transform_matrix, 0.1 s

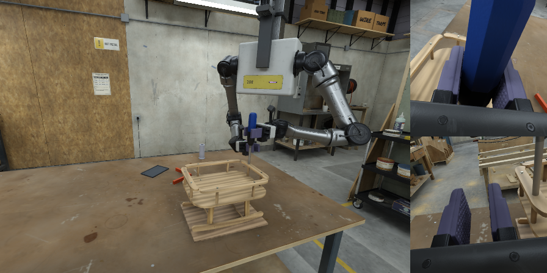R 266 49 234, 59 79 17, 80 -60 1, 22. L 385 58 336, 88 -47 -1, -47 -88 -1, 32. Base. Camera 1154 319 519, -82 -51 -25, -54 84 3
right matrix: -0.108 0.798 0.593 0.266 -0.134 -0.602 0.787 0.049 0.985 0.005 0.172 0.234; gripper: 0.022
left matrix: 0.007 -0.470 0.883 0.385 -0.009 -0.883 -0.470 0.058 1.000 -0.005 -0.010 0.336; gripper: 0.032
base: 0.000 0.000 0.000

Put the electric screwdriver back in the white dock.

right matrix: -0.108 0.798 0.593 0.265 -0.134 -0.603 0.786 0.048 0.985 0.005 0.172 0.233
left matrix: 0.013 -0.471 0.882 0.384 -0.006 -0.882 -0.471 0.058 1.000 0.000 -0.014 0.333; gripper: 0.020
